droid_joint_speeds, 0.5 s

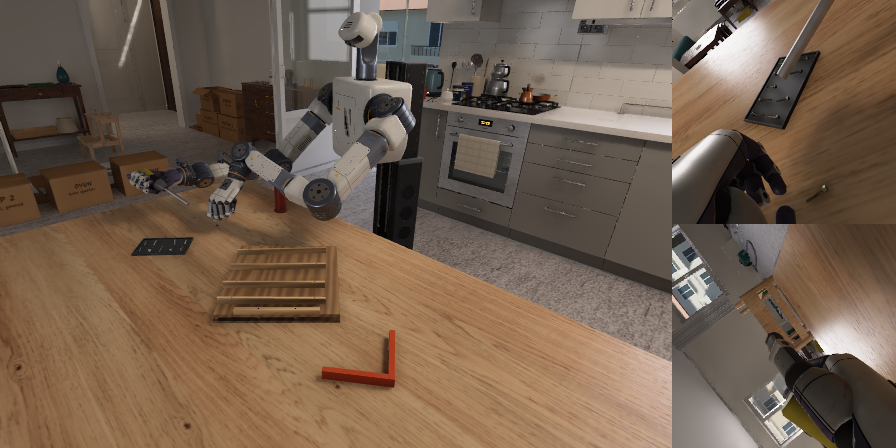R joints 41 5 -25 60 162 -2 21, 811 -82 190, 60 40 69, 74 3 -67, 0, tips 68 94 79, 22 56 92, 5 49 88, -11 45 83, -29 49 78. L joints 52 14 -62 94 14 -106 84, 583 57 29, 0 0 -100, -86 -50 0, 3, tips 17 -34 106, 18 -60 108, 7 -43 74, -10 -40 66, -21 -39 60. Torso joints 607. Base. Camera 750 1241 564, -39 -81 -43, -90 43 1

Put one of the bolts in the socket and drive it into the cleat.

[0.13, 0.46, -0.68, 0.30, -0.15, 0.74, 0.78, 1.00, 0.000, 0.000, 0.000, 0.000, 0.000, 0.000, 0.000, 0.000, 0.000, 0.000, 0.000, 0.000, 0.000, 0.000, 0.000, -0.02, -0.07, -0.04, -0.20, -0.05, 0.16, 0.01, 0.97, 0.000, 0.000, 0.000, 0.000, 0.000, 0.000, 0.000, 0.000, 0.000, 0.000, 0.000, 0.000, 0.000, 0.000, 0.000, 0.000, 0.000, 0.000, 0.000]
